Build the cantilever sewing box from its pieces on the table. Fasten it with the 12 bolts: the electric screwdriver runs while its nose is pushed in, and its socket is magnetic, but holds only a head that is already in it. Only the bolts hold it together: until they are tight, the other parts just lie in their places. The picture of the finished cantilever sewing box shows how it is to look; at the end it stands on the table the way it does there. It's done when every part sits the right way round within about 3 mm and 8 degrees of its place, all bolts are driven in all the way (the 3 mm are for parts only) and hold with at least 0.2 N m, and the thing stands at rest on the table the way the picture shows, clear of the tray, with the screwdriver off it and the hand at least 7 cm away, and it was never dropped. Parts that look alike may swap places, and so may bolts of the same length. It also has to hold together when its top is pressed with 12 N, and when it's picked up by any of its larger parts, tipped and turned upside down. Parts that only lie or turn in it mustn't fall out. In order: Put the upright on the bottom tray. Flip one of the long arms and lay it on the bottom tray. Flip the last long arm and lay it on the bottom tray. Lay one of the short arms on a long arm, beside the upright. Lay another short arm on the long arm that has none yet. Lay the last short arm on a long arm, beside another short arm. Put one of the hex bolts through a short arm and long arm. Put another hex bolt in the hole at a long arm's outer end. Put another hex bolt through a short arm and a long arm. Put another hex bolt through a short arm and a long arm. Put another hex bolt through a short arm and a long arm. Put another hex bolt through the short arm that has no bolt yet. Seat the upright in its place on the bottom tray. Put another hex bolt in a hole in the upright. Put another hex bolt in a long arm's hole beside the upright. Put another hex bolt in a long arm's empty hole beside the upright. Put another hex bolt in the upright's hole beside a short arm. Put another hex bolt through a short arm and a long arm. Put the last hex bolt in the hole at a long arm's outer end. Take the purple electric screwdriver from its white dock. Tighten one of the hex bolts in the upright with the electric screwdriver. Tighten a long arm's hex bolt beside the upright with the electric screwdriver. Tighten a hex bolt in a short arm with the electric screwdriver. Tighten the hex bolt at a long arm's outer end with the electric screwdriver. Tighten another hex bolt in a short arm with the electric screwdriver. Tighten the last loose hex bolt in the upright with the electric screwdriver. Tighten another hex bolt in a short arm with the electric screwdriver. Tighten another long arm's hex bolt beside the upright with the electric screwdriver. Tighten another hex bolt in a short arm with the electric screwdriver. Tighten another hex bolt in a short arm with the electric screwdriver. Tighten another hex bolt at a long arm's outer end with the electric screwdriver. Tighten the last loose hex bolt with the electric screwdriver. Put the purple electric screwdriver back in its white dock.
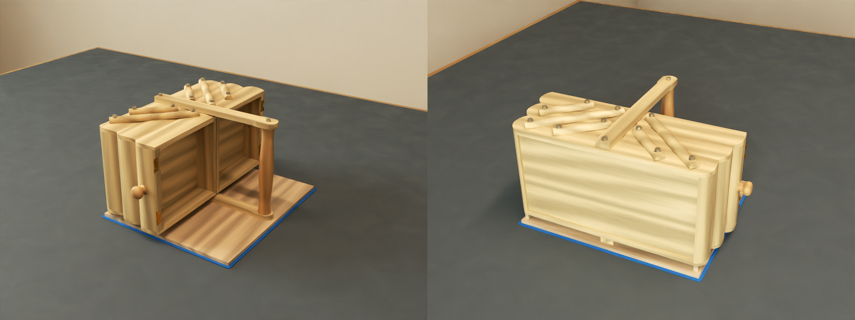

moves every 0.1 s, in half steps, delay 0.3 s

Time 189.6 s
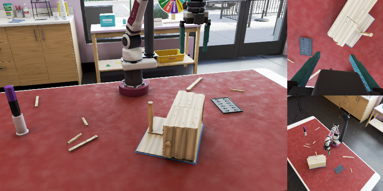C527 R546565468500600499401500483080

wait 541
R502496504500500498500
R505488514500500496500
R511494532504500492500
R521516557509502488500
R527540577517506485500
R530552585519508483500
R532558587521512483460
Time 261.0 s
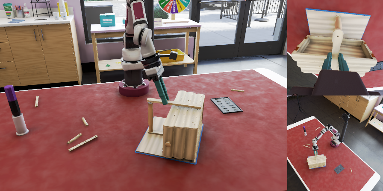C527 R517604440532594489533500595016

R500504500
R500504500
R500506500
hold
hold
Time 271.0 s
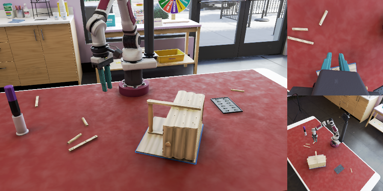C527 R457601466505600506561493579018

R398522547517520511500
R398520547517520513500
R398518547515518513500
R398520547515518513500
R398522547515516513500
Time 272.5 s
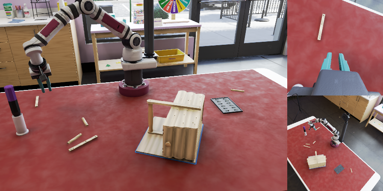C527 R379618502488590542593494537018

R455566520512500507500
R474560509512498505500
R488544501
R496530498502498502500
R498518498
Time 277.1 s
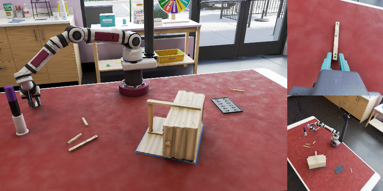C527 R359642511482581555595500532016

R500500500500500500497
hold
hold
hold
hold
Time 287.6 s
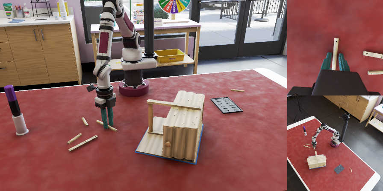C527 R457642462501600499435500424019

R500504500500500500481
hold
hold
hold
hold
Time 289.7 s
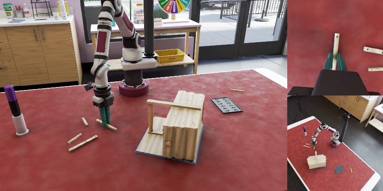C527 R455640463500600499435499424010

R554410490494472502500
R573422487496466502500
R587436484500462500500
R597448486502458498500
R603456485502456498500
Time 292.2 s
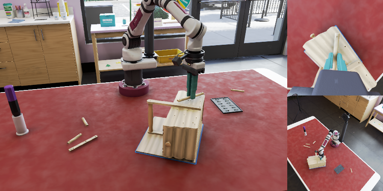C527 R541604449501600500547500412010

hold
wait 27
R500500502
R500502504500500498500
R502504504498500498500
R500504502
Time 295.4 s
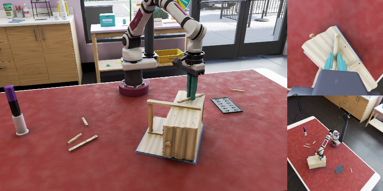C527 R541605449501600500547500412010

R500504500
R500504500
R500504500
R500504500
hold
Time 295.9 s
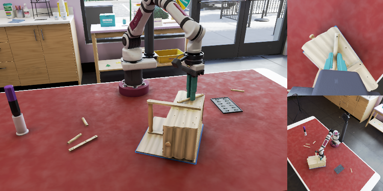C527 R541606450501600499547499412010

R500502500
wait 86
R500502500500500500515
R500502500500500500504
hold
hold
R500500502
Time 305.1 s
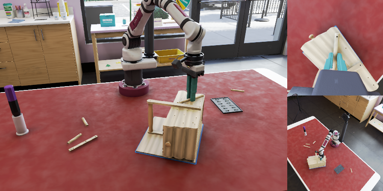C527 R541607450502600499547499412010

R498484502498504498500
R496464502494510494500
R484448499489522484500
R466444495483536479505
R446456494483550477500
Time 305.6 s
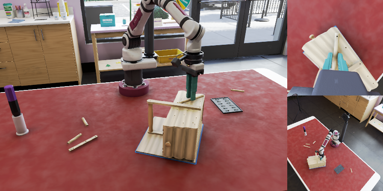C527 R541604450503600498545497411014

R430472493487556477500
R422486493489560478500
R418494494491562480500
R420502494491562480500
R420506494491562480500
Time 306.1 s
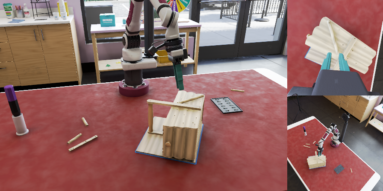C527 R528594449518596481506479402019

R420510494491562482500
R420512494491562482500
R420512494491562484500
R420512492489562484500
R419510490487562485500
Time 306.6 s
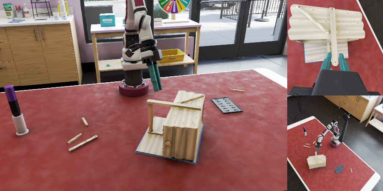C527 R508595448520590462449476417019

R416510492487564485500
R416510492485562487500
R414512492485562487500
R412518494483562487500
R410524494483564489500
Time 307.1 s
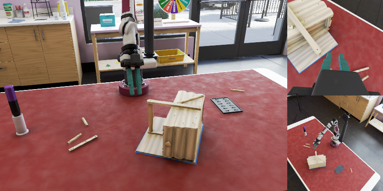C527 R488598445508583445410482460019

R408536494483564489500
R408546494484564491500
R414560496486562493500
R420572498488562497500
R434584497488556499500
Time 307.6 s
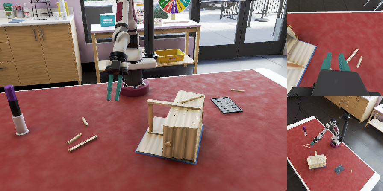C527 R466603443483575435402492516019

R450590496490548502500
R468590495490540504500
R482584497490532506500
R494570498492522506500
R500554500494514506500
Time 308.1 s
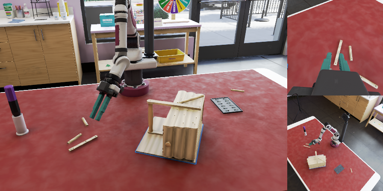C527 R449623441455569443421500561019

R502536500
R502524498
R500516498
R500512500
hold
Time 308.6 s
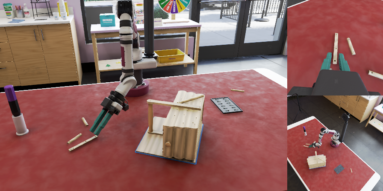C527 R447637440444563447431500573019

hold
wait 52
R500502500
R500508500
R500510502502502500500
R498510502
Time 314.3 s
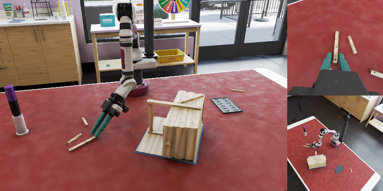C527 R447639440444564447431500572019

R498508502
R500508502500500502500
R500504500500500502497
R500502500
R500500500500500500497
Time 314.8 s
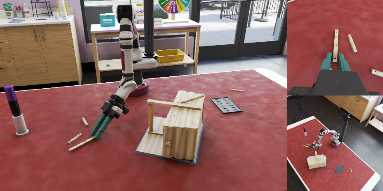C527 R447641440444564448432500573019

hold
R500500500500500500497
hold
R500500502500500498497
hold
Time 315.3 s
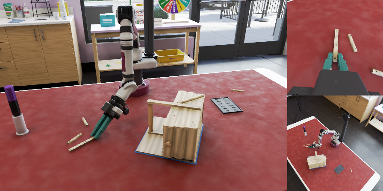C527 R447642440443564448432499573013

R500500500500500500500
hold
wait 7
R500498500500500498500
R500488500498506492500
R500476500495512480500
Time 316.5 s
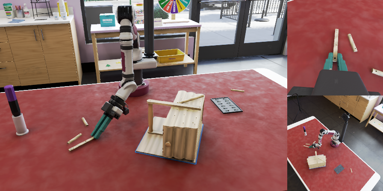C527 R447642441444564448432499573011

R502466500495518466500
R506460502492524454500
R512456501492526446500
R518456501491526442500
R522456501493526440500
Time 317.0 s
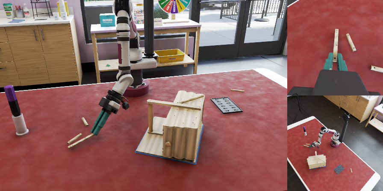C527 R447636441451572451440513579011

R526458501495524438500
R530460501497520438500
R534462503501518440500
R536464504503516440500
R536468508505514438500
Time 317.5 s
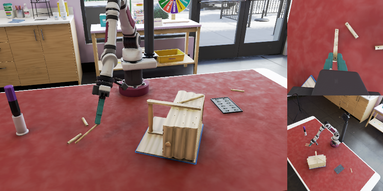C527 R452624441482587454474541588011

R540468506507514438500
R542470506509512438500
R542474506513510435500
R542478506515508435500
R544486506519506435500
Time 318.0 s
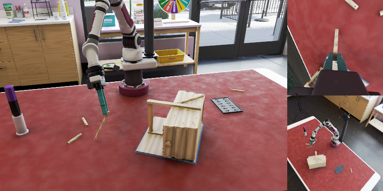C527 R461615443524588458510541591011

R542496506521504437500
R530510505522506443500
R514522503518506455500
R500528502511504473500
R488526505503502488500
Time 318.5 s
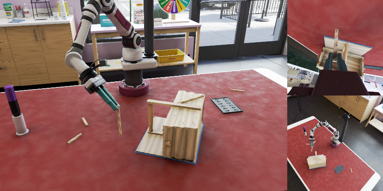C527 R471611444566568469532513594011

R476518509
R467514513502500502500
R457518516507500514500
R449526518511500528508
R447534520516500543500
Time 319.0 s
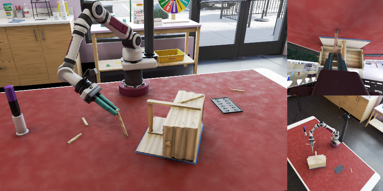C527 R468617446577558471535500594011

R449538520520500553500
R453542518523500559500
R457546516525500563500
R465548514525500561500
R472548511521498557500
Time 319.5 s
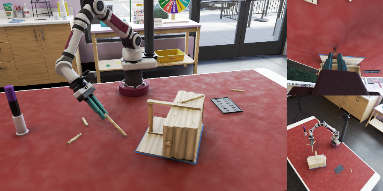C527 R456625450554581480535499594011

R478546507516498549500
R484542505514500539500
R492538502509500528500
R498532500505500518500
R500518498502500508500
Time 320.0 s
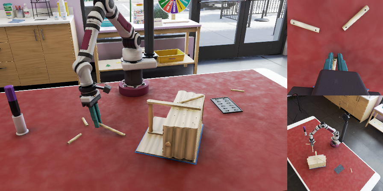C527 R448637453510599497535499594011

hold
hold
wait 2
R500500500500500500514
R500500500500500500508
hold
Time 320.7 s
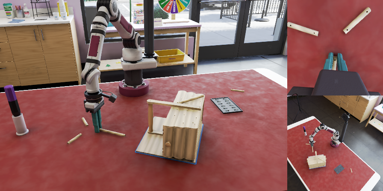C527 R448643453500600500535500594011

hold
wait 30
R510498498
R532496489
R547496480
R549498478
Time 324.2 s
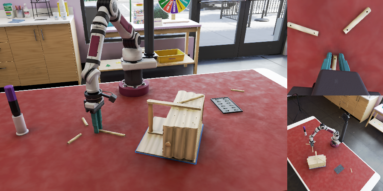C527 R448643453500600500535500594019

R539500482500500500500
R520504491
R506504498
R500504500
R500502500500500500481
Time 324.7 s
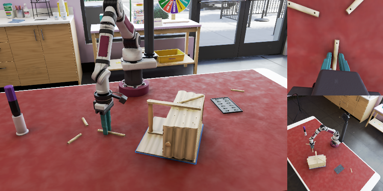C527 R458642449499600501535500594019

R500502500
hold
hold
hold
hold
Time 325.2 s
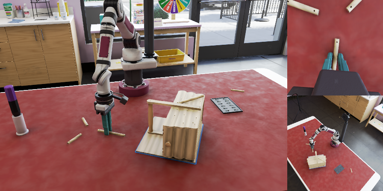C527 R459643448499600501535500594011

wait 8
R500496500
R502478500500504500500
R508456498500510500500
R520436491500518500500
R535424482500522502500
R555420476500522502500
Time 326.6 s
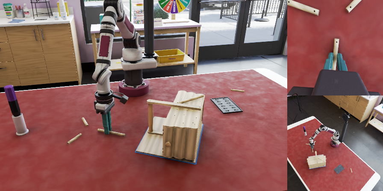C527 R459641448499600500536500593011

R571426471502520500500
R583436468502518500500
R589444466502518500500
R595446464500520500500
R597446464500520498500
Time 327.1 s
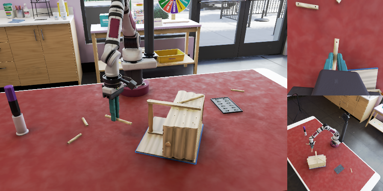C527 R470622444498600500552501585010

R596448462498520498500
R592450462498522498500
R592448462496524498500
R592448462496526496500
R595452464494528494500
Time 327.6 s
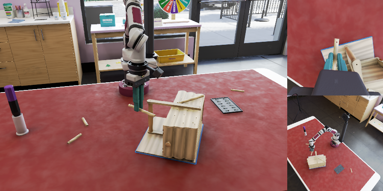C527 R493608435497600501566501575010

R595464466494528494500
R591484466496528494500
R581508468498526496500
R553532478504526498500
R527546487506522500500
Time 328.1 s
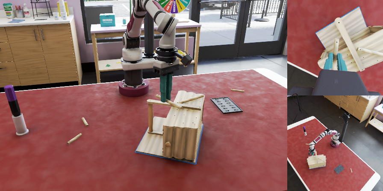C527 R517595426499600498582502557010

R510540494504512500500
R506528496502504500500
R502518498
R500514498
R500510500
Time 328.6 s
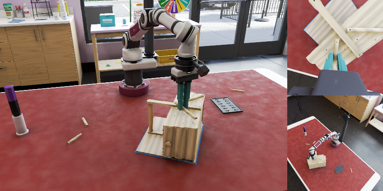C527 R529602422500600501592499540010

R502508500
hold
hold
hold
hold
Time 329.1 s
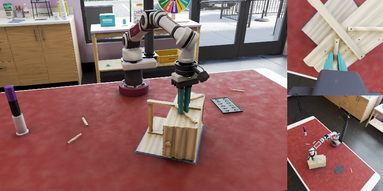C527 R529605422500600502592499540010

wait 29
R500500500498500500500
hold
R500502502496500502500
R500504502
R500504502
R500504500
hold
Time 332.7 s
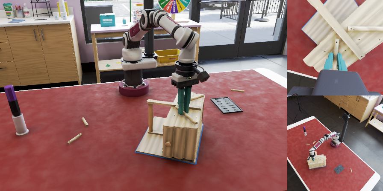C527 R529605422500600500592500540010

R498504500
hold
hold
hold
hold
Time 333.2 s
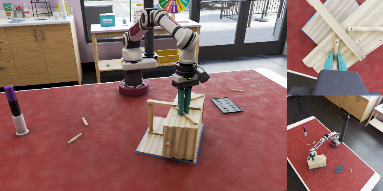C527 R529606422499600499592501540010

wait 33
R500502500500500500514
R500502500500500500504
R498492500500498500500
R498474500498494500500
R480464503498482500500
R450468508500464500500
R423482513502452502504
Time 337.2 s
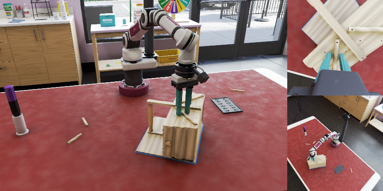C527 R529606422500600500591501540015

R405502516506446502500
R397516519508444502500
R393524521508444502500
R395526521506444502500
R397528517506444500500
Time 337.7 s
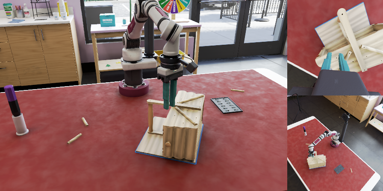C527 R515601424499600500574501568018

R397528517506444500500
R397528519504446498500
R395528521502448498500
R395526521502448498500
R395524519500448498500
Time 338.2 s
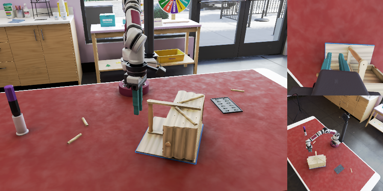C527 R488607428499600504532497595018

R397524519498448498500
R397526521496448500500
R395528521496448502500
R397530521496448502500
R401536518496448502500
